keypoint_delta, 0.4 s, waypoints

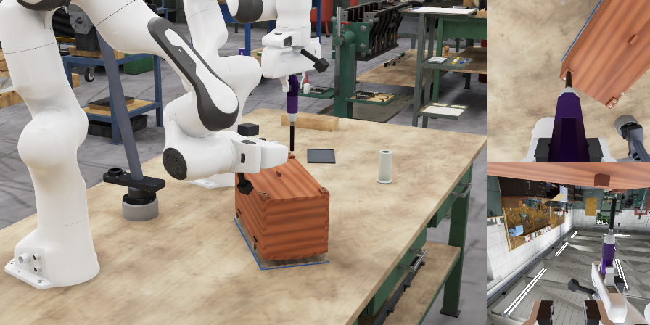R 48 472 1558, 69 7 72, -73 1 69, 25. L 123 388 1793, -1 100 1, -69 0 -72, 28. Camera 757, 0 32 95, 100 1 0

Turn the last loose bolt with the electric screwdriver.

R500500500 L500499500519500520481500480
